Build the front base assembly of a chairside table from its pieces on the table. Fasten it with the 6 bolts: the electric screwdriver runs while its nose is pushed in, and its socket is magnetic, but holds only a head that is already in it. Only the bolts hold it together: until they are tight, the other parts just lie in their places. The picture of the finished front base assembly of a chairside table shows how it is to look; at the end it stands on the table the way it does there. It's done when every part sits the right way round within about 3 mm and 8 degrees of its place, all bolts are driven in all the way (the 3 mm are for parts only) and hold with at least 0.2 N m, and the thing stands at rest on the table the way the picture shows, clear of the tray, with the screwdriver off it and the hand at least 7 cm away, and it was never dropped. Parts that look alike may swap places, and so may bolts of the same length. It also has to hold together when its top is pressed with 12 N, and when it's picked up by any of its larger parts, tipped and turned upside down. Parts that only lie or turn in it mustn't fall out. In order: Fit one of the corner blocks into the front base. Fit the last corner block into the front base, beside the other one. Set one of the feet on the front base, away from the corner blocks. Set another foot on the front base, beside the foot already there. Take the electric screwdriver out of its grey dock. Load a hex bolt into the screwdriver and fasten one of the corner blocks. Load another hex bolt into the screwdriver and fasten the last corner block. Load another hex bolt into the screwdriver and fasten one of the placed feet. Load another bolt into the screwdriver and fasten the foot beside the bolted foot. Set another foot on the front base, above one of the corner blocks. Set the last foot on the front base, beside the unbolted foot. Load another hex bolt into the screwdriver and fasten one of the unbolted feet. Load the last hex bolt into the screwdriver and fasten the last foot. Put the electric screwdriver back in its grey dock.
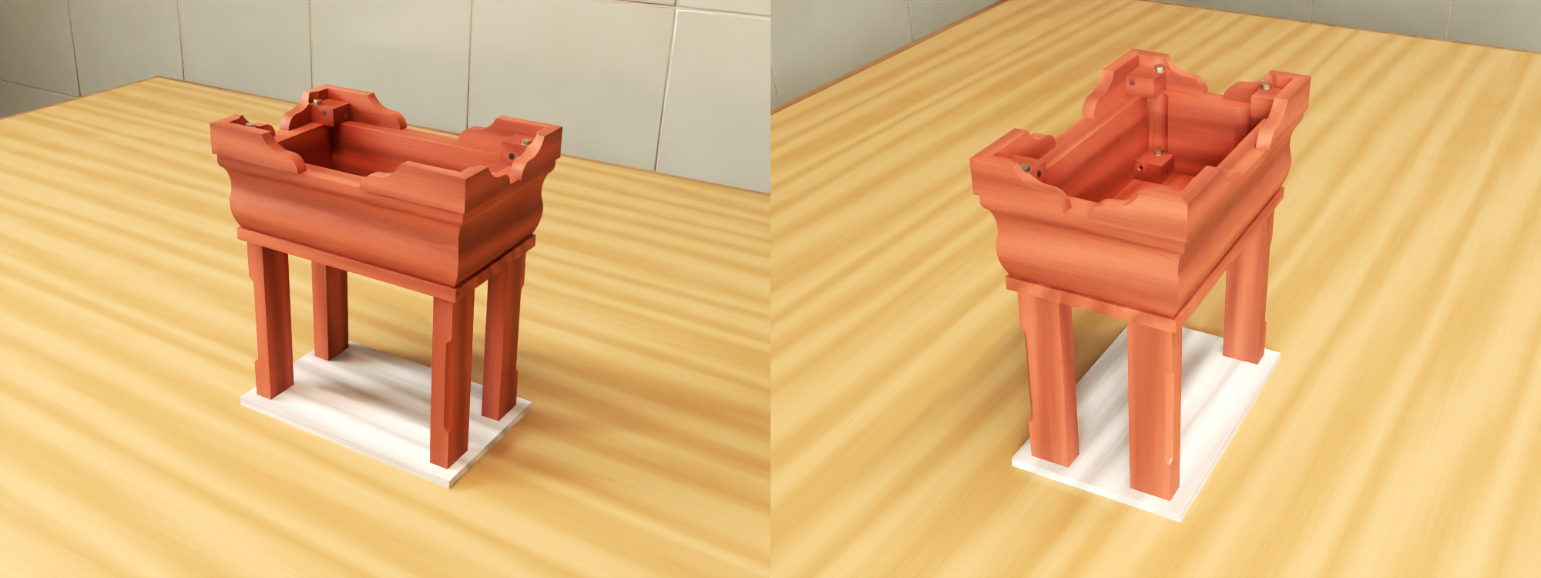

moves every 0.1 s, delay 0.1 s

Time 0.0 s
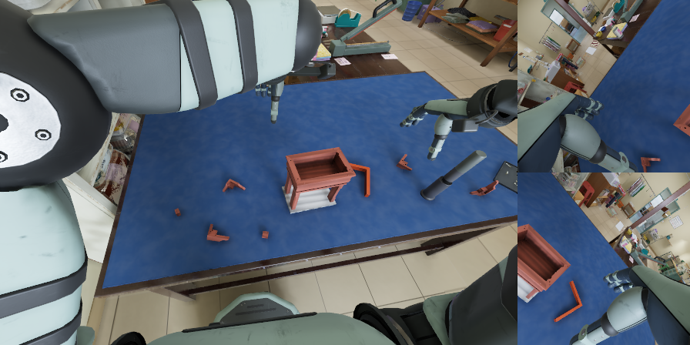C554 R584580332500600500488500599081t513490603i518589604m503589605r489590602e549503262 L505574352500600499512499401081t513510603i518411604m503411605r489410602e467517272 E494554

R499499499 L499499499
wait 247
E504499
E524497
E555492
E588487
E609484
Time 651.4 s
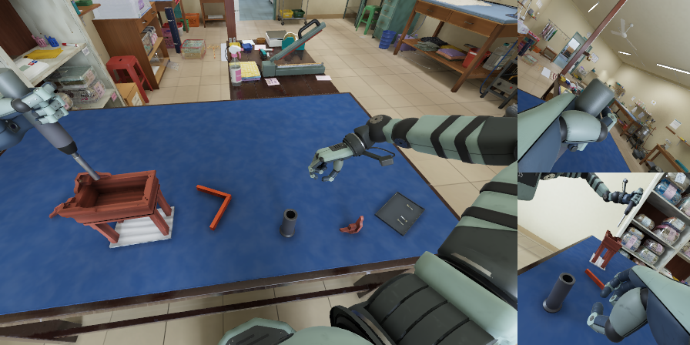C548 R543613343473591467404471499005t515527591i515552592m506537562r492534556e598545300 L424542323598492517518505402000t529446586i517470559m505470558r492473553e384542220 E477548

R548511495507486493500
R548512494507486494500
R548514494507487495500
R547514493507488495500 Lr500489491
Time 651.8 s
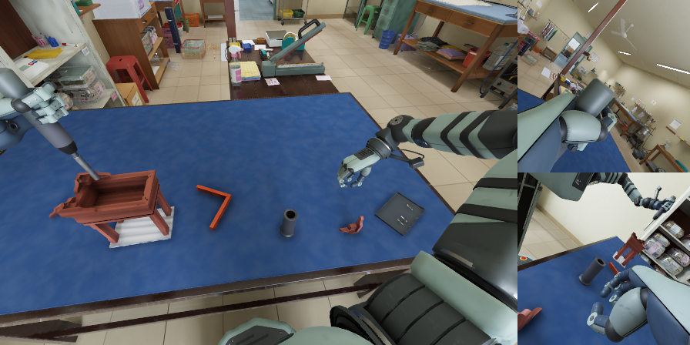C548 R565619342487596474405481476005t515527591i515552592m506537562r492534556e595541301 L424542323598492517518505402000t529446586i517470559m505470558r492473553e384542220 E477548

R547514492507488494500 Lm500491489
R546515492507488494500 Li502492489
R546516492506489495500
R546518492505490496500 Lr499489491
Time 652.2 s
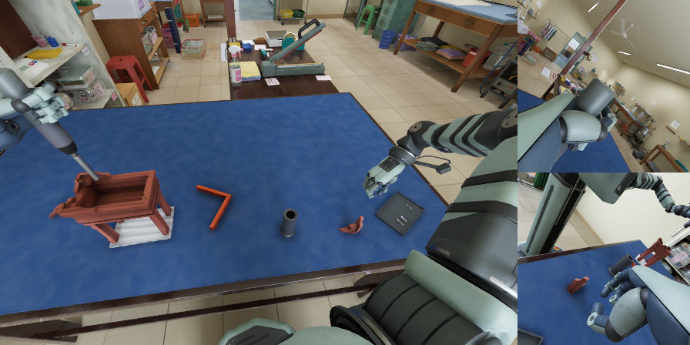C548 R586626340499599483410491458005t515527591i515552592m506537562r492534556e592540304 L424542323598492517518505402000t529446586i517470559m505470558r493473553e384542220 E477548

R545521492505490496500
R542522493505492497500
R537521494503495498500
R529517495502497498500
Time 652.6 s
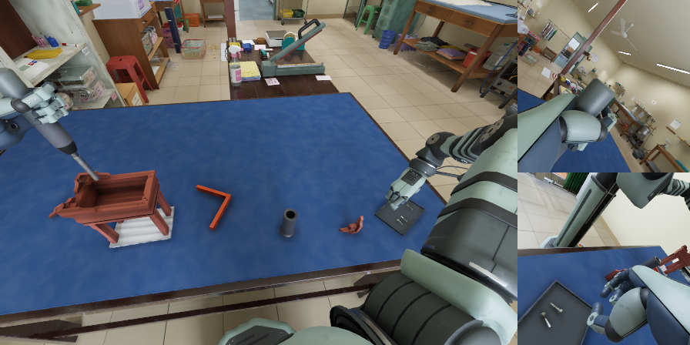C548 R606635337505599490416499446005t515527591i515552592m506537562r492534556e593548307 L424542323598492517518505402000t530446586i517470559m505470558r493473553e384542220 E477548

R520513497
R510507498
R503502498
hold
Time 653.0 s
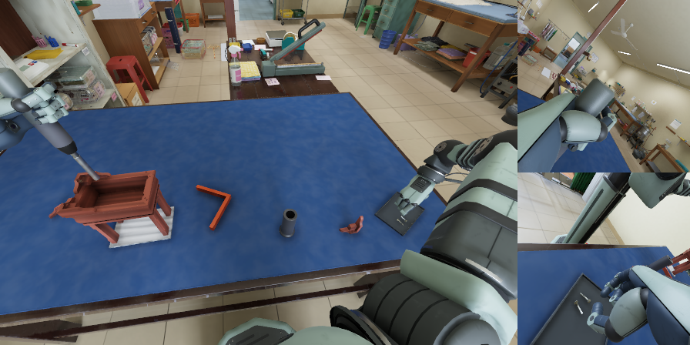C548 R613640337506599491417500444005t515527591i515552592m506537562r492534556e596555307 L424542323598493517518505402000t530446586i517470559m505470558r493473553e384542220 E477548

hold
Li501493488r498489491
hold
hold
hold
hold
hold
hold
Lr500489491
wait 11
Lm499491488
hold
Lr499489492
Lm500491489
hold
hold
hold
hold
Lm501491489
hold
R501502498
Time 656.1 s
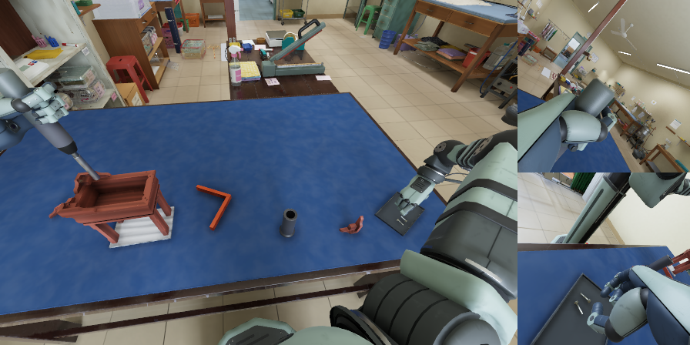C548 R613640337506599491417500445005t515527591i515552592m506537562r492534556e596555307 L424542323598492517518505402000t530446586i517470559m505470558r492473553e384542220 E477548

R502506498500501500500
R503510497
R504513497500501500500
R503513497500501500500
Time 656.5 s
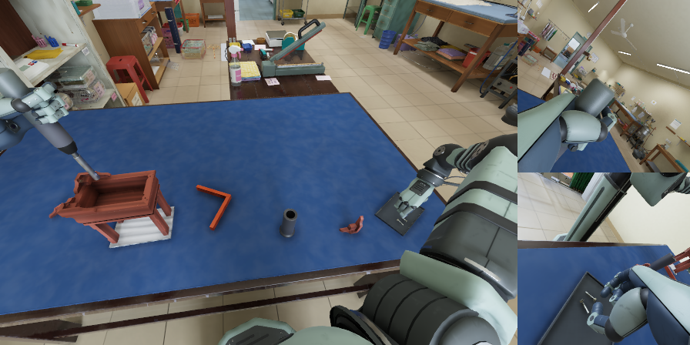C548 R614644336506599491416500445005t515527591i515552592m506537562r492534556e597558307 L424542323598492517518505402000t530446586i517470559m505470558r492473553e384542220 E477548

R502511497500501500500
R501509498
R500508498
R500506499
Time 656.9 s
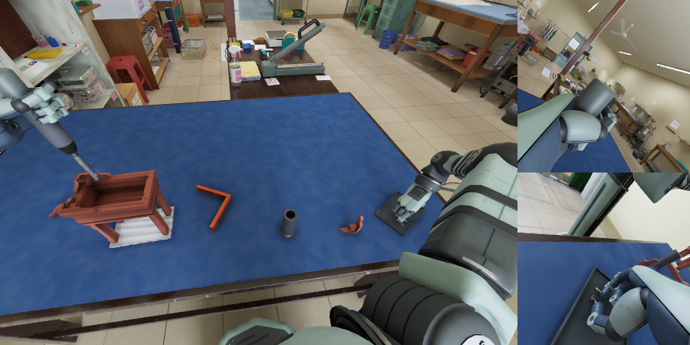C548 R615649336506599491416500446005t515527591i515552592m506537562r492534556e598562308 L424542323598492517518505402000t530446586i517470559m505470558r492473553e384542220 E477548

R500505499
Lr498489491
R500501498
Rt500505500i500497501 L500499499
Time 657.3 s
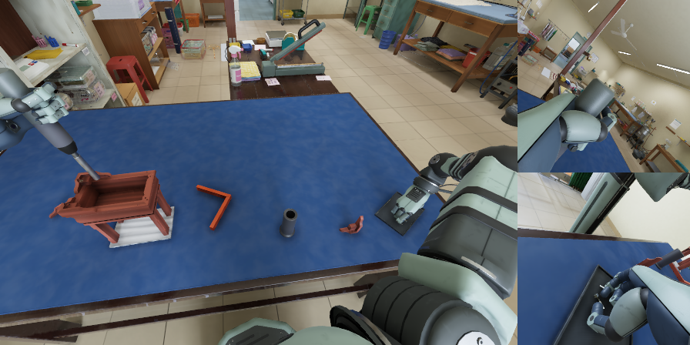C548 R615651336506599491416500446004t515527591i515551591m506537562r492534556e599564308 L424542323598492517518505402000t530446586i517470559m505470558r492473553e384542221 E477548

Rt499506500i500496501
Ri500496500
Rt500504500i501495500 Lm500490490r500489491
Rt500503500i500495500
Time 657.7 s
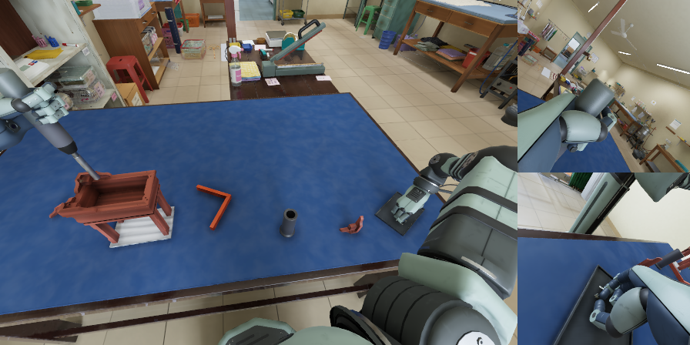C548 R615651336506599491416500446000t514533591i515547592m506537562r492534556e599564308 L424542323598492517518505402000t530446586i517470559m505470558r492473553e384543221 E477548

Rt500504500i500496500
Rt500501498i500500499
Rt501503497i501498497m500500499r500500498
Ri501497498m500500497
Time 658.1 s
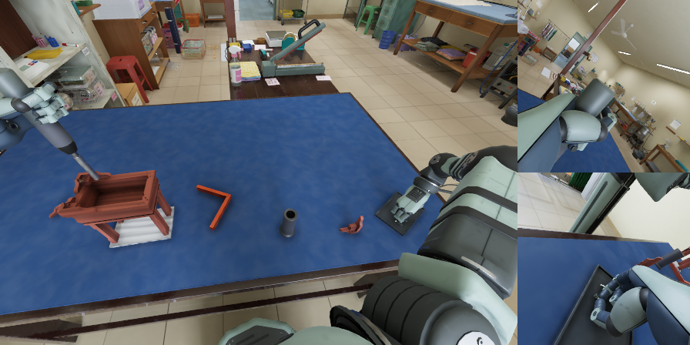C548 R616651336506599491416500446000t514534591i516545591m506537562r492534556e599564308 L424542324598492517518505402000t530446586i517470559m505470558r492473553e384543221 E477548

Rt501504499i501496499r500500497
Rt500503499m500500497
Rr500500498
hold
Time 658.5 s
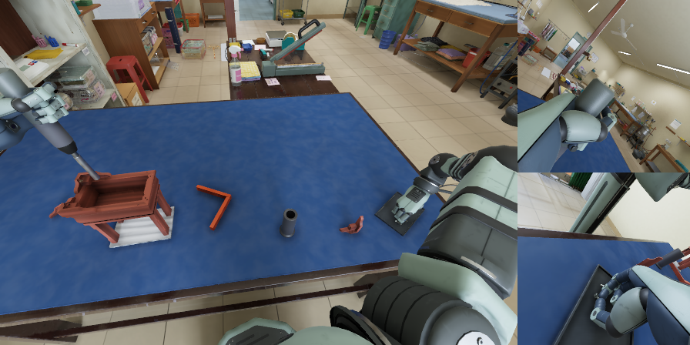C548 R616651336506599491416500446000t515534590i517545591m506537558r492534552e599564308 L424542323598492517518505402000t530446586i517470559m505470558r492473553e384542221 E477548

Re503508499
hold
Li501492489
Lm499491489
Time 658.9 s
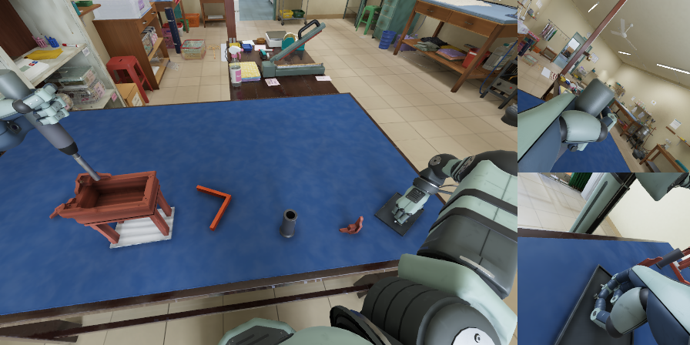C548 R615652336506599491416500446000t515534590i517545591m506537558r492534552e599566308 L424542323598492517518505402000t529446586i517470559m505470558r492473553e384543221 E477548

Lr499489492
Rm500500499r500501499 Lm500491489
hold
Rm500500498r500501498
hold
Rm500501498
Rr500500499 Lr499489491
Rt501503499
hold
Ri500497499m500499501
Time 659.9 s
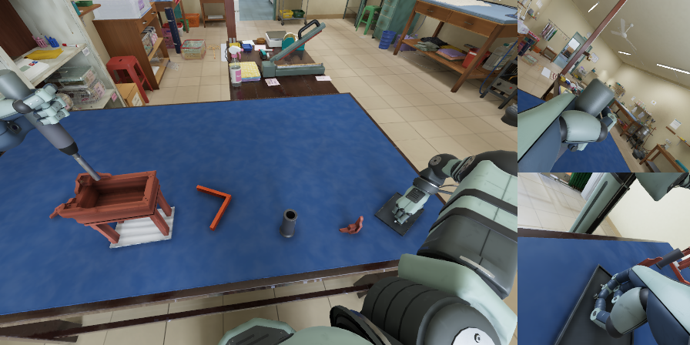C548 R616652336506599491416500446000t515534590i517545591m506538555r492535549e599566308 L424543323598492517518505402000t529446586i516469559m504470558r492473553e384543221 E477548

Rt500502500r500500501 Li502493488
R500495499 L505498501
R499488499 L511497503
R492483501500501500500 L518497507
R484479503 L523496509
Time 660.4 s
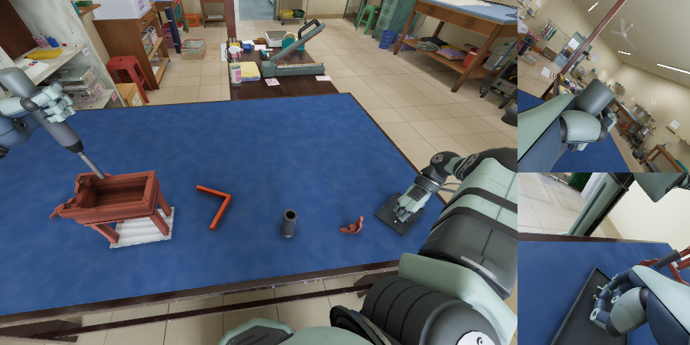C548 R615648336506599491415500447000t515534591i516544592m506537556r492535550e599565307 L427542325598492517518505402000t529446586i517470559m504470558r492473553e384542222 E477548

R475476504499504500500 L529496512
R467475505499507499500 L534496515
R461476506497510499500 L538495516m501491488
R458478507496513499500 L539494516
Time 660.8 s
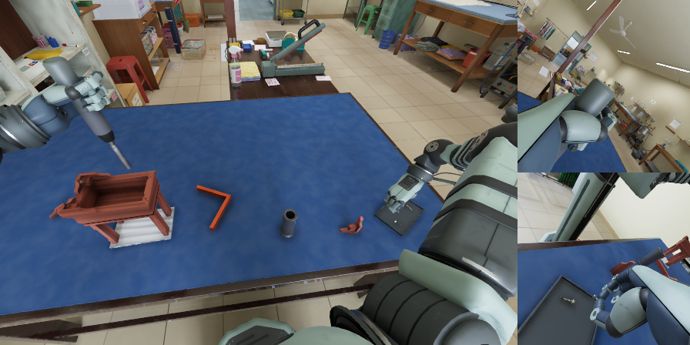C548 R603638338506599489412500453000t515534591i516544592m506537556r492535550e594553308 L441541332598493517517505402000t529446586i517470559m504470558r492473553e388538229 E477548

R456481507495516500500 L539494516
R456483507493517502500 L539495516
R455485508492518503500m500500501 L539495516
R453487510490518504500 L540494516
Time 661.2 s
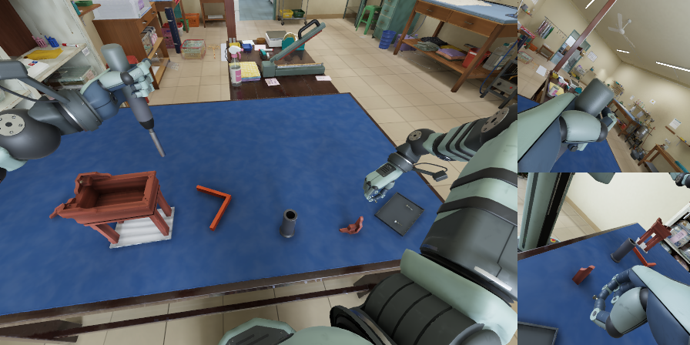C548 R583631341502598479403496476000t515534591i516544592m506537556r492535550e590544307 L458539340598493517517505402000t530446586i517470559m505470558r492473553e396533240 E477548

R453488510488519505500 L539494516i501492488m500491489
R454489509486519507500 L539495516
R456490509485519508500 L539494516
R457491508483518508500 L539494516500500501500
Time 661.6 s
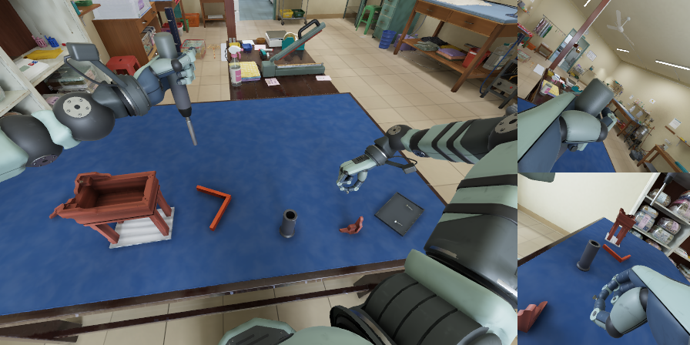C548 R562626345485591461401487506000t515534591i516544592m506537557r492535550e593545305 L476537348598493517517505402000t529446586i517470559m505470558r492473553e406530251 E477548

R457492507481517509500 L539494515
R458492507481516510500 L538493515
R460493507480514510500 L536494514
R461494507479513510500i500498498 L533495513
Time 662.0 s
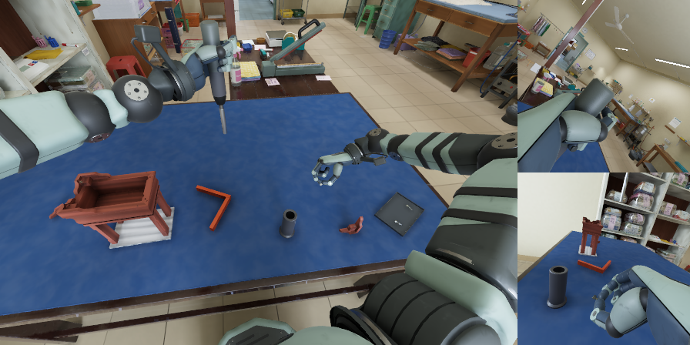C548 R542622348462573443409480535000t515534591i516544592m506537557r492535550e597556306 L493535356598493516517505402000t529446586i517470559m505470558r492473553e418529260 E477548

R462495507479512511500 L525496511
R464495507479510511500 L517497507
R465496506478509511500 L508498502
R464496505477508511500
